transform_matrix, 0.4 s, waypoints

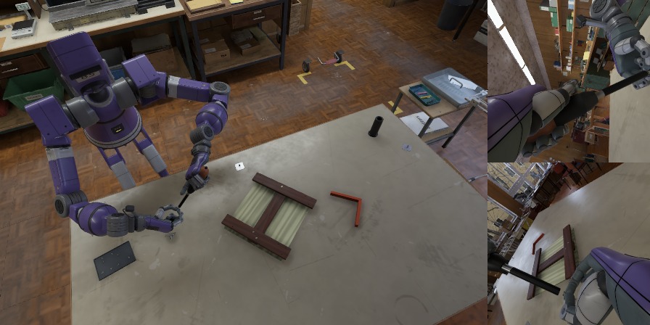R 560 29 159, -36 89 -27, 89 24 -38, 0, tips 18 40 106, 20 52 108, 7 45 64, -10 42 57. L 638 124 274, 81 -5 -58, -25 86 -44, 0, tips 66 -96 78, 21 -30 73, 5 -26 65, -11 -25 60. Base. Camera 1162 -44 1119, -51 33 -79, 60 80 -5
right matrix: 0.279 0.891 -0.357 0.560 0.376 0.241 0.895 0.029 0.884 -0.384 -0.268 0.159; gripper: 0.000; thumb: 0.018 0.040 0.106; index: 0.020 0.052 0.108; middle: 0.007 0.045 0.064; ring: -0.010 0.042 0.057
left matrix: -0.521 -0.255 0.814 0.638 -0.503 0.863 -0.052 0.124 -0.689 -0.437 -0.578 0.274; gripper: 0.000; thumb: 0.066 -0.096 0.078; index: 0.021 -0.030 0.073; middle: 0.005 -0.026 0.065; ring: -0.011 -0.025 0.060
base: 0.000 0.000 0.000

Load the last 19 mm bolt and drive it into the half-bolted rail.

right matrix: 0.278 0.892 -0.357 0.562 0.376 0.241 0.895 0.032 0.884 -0.383 -0.268 0.164; thumb: 0.018 0.043 0.104; index: 0.020 0.049 0.106; ring: -0.010 0.042 0.058
left matrix: -0.524 -0.257 0.812 0.637 -0.504 0.862 -0.052 0.124 -0.687 -0.437 -0.581 0.275; thumb: 0.065 -0.096 0.079; index: 0.021 -0.030 0.069; middle: 0.005 -0.029 0.061; ring: -0.011 -0.028 0.055
